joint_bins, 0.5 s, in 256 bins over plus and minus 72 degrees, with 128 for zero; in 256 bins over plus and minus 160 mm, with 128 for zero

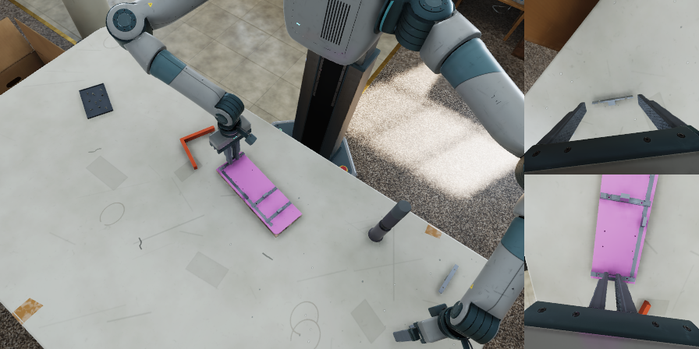R joints 78 25 -112 117 -113 72 21, 450 -71 43, 1 0 -100, 98 -21 0, 17. L joints 83 67 -117 65 -78 59 -132, 558 675 44, 0 0 -100, 78 -62 0, 122. Torso joints 756. Base. Camera 888 349 1056, -39 -26 -88, -60 80 3

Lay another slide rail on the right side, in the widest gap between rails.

128 128 128 128 128 128 128 0 122 125 129 123 131 125 126 242 128 128 128 128
